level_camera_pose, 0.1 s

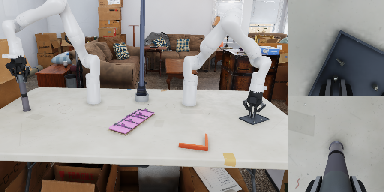R -750 377 1390, 1 100 0, -99 1 16, 38. L 645 557 1280, 0 100 0, 81 0 -58, 9. Camera 585, 0 33 94, 100 0 0
R312594598501600500401501516038 L661639570500600500581500442009

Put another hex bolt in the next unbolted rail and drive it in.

R312594598501600500401501515028 L661640570500600500581500442006
